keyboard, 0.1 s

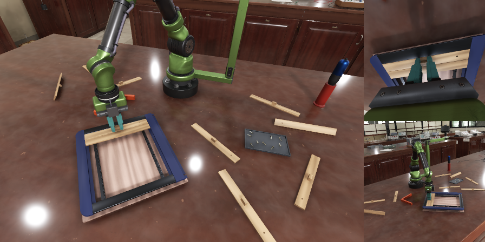R -217 470 503, 0 100 0, 91 0 41, 17. Camera 508, 2 66 75, 100 -2 0

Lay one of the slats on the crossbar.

> z15
